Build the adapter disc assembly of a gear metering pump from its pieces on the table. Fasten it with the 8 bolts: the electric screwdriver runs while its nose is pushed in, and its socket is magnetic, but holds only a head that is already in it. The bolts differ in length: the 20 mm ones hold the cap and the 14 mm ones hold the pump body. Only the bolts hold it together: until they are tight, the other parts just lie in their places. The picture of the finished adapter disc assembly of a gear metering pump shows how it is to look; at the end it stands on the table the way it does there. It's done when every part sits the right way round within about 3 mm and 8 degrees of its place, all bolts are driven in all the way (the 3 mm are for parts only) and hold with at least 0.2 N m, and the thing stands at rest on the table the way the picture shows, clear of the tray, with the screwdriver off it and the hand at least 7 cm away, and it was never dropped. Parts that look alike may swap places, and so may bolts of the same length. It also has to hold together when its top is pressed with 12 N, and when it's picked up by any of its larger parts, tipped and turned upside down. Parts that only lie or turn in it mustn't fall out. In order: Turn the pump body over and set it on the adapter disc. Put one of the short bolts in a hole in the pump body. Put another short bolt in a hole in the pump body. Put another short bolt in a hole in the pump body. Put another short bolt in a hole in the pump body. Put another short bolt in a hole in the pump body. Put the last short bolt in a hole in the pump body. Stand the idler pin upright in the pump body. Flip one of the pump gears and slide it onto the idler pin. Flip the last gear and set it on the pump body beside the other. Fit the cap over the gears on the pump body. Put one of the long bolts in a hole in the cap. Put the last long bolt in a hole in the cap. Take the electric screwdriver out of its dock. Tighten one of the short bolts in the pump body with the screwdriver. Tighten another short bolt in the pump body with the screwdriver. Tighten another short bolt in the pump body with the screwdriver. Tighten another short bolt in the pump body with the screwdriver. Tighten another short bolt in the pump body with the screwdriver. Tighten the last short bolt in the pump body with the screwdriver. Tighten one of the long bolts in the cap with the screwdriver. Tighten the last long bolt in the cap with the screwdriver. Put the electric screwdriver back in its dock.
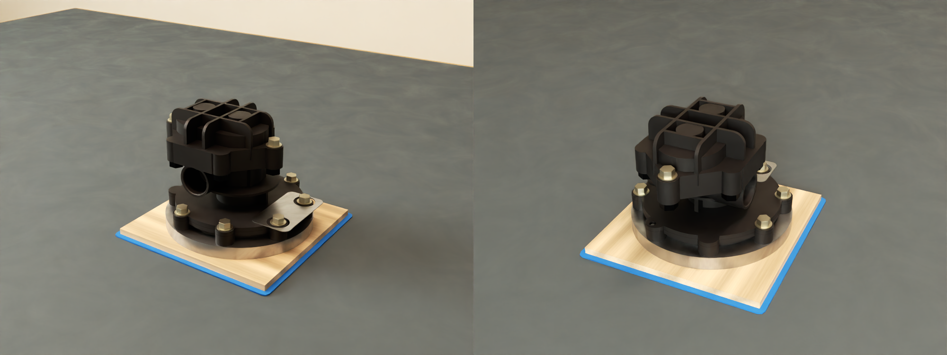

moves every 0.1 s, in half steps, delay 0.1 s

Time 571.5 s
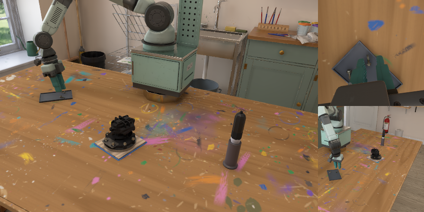C528 R391624518522597493474498403021e421506555

R495510507
R500508500
hold
R500500500
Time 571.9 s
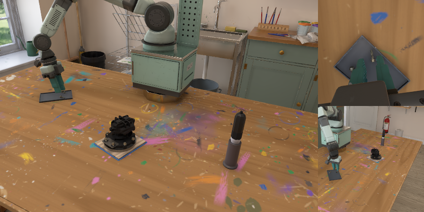C528 R389627520523597493472499404021e420509556

hold
hold
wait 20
R500500500500500498500
R502500500499500494496
